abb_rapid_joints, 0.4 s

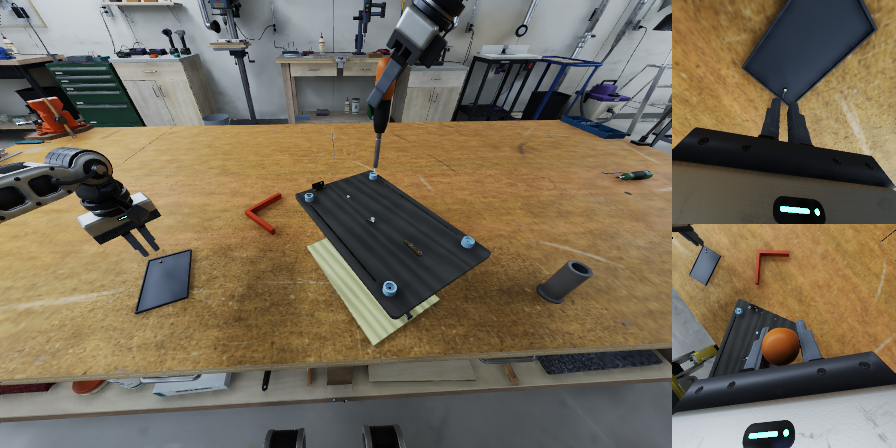R joints 126 23 -116 59 -41 74 146, 579 -96 344, 21 44 -87, 90 -43 0, 34. L joints 80 61 -87 75 -93 84 -116, 491 425 49, 0 0 -100, -77 64 0, 12. Torso joints 324. Base. Head -2 42. Camera 124 -3 444, 74 -3 -67, -3 -100 0
T_ROB_R: MoveAbsJ [125.6,22.9,-115.7,59.4,-41.2,73.6,146.1], vmax, fine, tool0;
T_ROB_R: g_MoveTo 34.0;
T_ROB_L: MoveAbsJ [80.1,61.3,-86.6,75.2,-93.4,83.7,-115.6], vmax, fine, tool0;
T_ROB_L: g_MoveTo 11.7;
Set_torso [323.8];
Set_base [0.0,0.0,0.0];
Set_head [-2.0,42.1];

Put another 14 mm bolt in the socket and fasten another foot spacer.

T_ROB_R: MoveAbsJ [125.2,23.0,-115.8,60.2,-41.5,72.7,146.3], vmax, fine, tool0;
T_ROB_R: g_MoveTo 24.6;
T_ROB_L: MoveAbsJ [79.4,61.8,-90.4,78.2,-93.1,79.5,-111.5], vmax, fine, tool0;
Set_torso [322.5];
